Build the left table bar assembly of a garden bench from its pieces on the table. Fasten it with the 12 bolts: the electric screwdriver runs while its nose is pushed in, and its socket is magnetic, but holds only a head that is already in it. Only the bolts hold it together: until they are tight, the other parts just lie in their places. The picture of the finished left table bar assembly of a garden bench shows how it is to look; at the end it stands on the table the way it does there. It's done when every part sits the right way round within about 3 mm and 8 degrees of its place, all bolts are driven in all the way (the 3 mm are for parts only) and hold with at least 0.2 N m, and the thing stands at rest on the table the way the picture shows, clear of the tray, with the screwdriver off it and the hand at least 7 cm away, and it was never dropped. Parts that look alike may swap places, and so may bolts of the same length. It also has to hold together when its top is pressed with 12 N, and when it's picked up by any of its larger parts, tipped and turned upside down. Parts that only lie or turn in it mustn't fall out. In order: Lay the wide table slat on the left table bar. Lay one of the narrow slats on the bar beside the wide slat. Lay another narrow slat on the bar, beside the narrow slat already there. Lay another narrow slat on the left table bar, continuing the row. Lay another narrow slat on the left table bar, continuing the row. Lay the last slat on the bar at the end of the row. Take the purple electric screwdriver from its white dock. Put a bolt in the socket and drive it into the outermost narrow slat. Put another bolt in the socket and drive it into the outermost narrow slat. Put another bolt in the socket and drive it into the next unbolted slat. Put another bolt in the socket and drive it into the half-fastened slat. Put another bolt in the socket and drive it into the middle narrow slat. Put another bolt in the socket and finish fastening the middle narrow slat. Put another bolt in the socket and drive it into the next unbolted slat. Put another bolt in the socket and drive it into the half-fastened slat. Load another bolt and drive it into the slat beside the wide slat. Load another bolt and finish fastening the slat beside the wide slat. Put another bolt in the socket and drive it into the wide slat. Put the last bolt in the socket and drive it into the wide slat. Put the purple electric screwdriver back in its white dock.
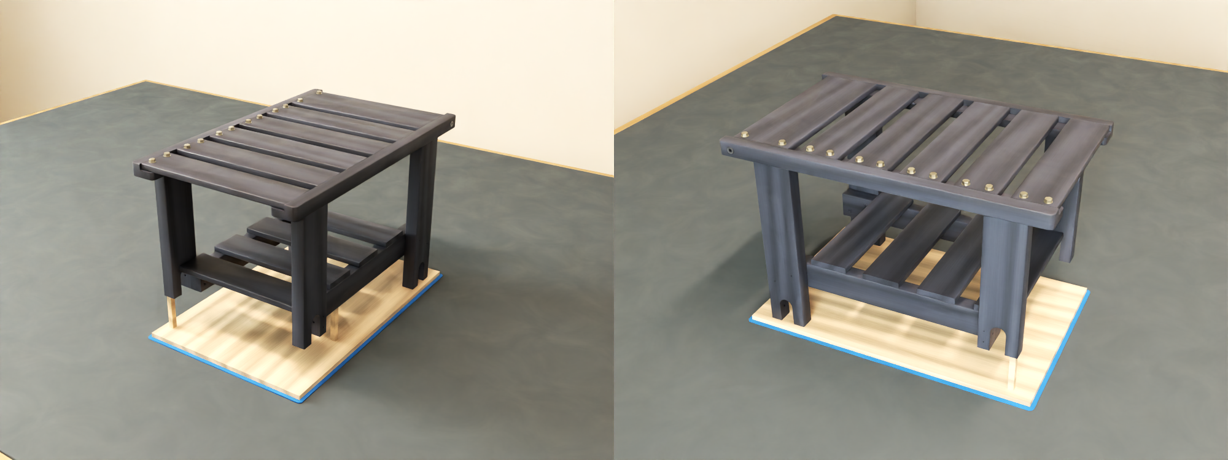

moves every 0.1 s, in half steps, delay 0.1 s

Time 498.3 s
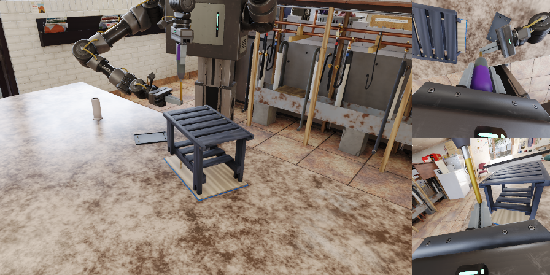C526 R480609554586508449449500414008e369573609 L479568554496600498459500591033e534474529

hold
hold
R490500508504500502500e492486500 L500492500
R478504514510500506500 L500486500
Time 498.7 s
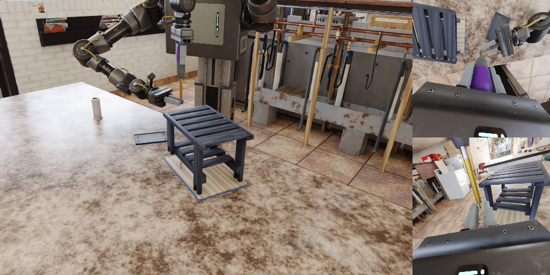C526 R480609554586509450449501414014e368572609 L479568554496600499459500591033e534474529

R466520520526504518500 L500478500
R462538522546506528496 L502472500
R464552522560510537500 L506466494
R470560518564514543500 L514466484e528476508
